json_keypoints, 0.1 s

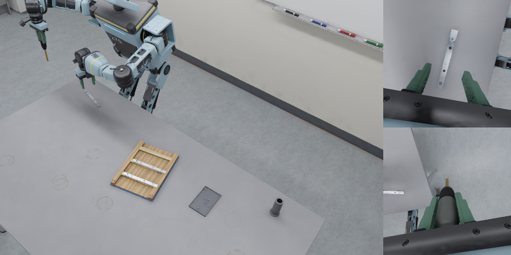R 430 -345 1047, 0 0 -100, 1 -100 0, 31. L 394 -20 859, 0 0 -100, -97 24 0, 60. Base. Camera 1434 1434 2212, -60 -39 -70, -60 80 7
{"right": {"points": [430.4, -344.9, 1166.6, 429.8, -319.2, 1046.6, 430.1, -369.8, 1046.5]}, "left": {"points": [394.0, -19.9, 979.5, 355.0, -10.1, 859.6, 432.1, -29.5, 859.3]}, "base": [0.0, 0.0, 0.000]}

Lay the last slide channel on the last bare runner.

{"right": {"points": [430.0, -344.7, 1167.4, 429.6, -334.3, 1047.4, 429.7, -354.3, 1047.4]}, "left": {"points": [394.0, -19.9, 978.5, 357.9, -10.9, 858.6, 429.2, -28.8, 858.3]}, "base": [0.0, 0.1, 0.000]}
